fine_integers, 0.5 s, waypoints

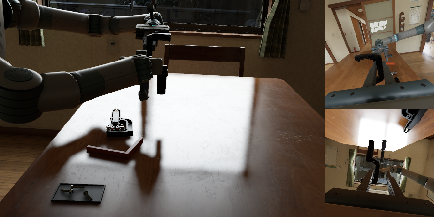R 637 26 231, -2 99 -11, -100 -2 0, 46. L 646 129 266, 1 -97 -23, -100 -1 0, 20. Base. Camera 748 -1251 490, -3 95 -31, 100 5 4
63728,2574,23064,-13102,12801,11706,4564,64629,12886,26619,13856,-13799,10924,2027,0,0,0

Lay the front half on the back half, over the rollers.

64431,4170,23179,-12147,12079,12076,4564,64620,12883,26684,13760,-13734,11025,0,-3,-1,-4
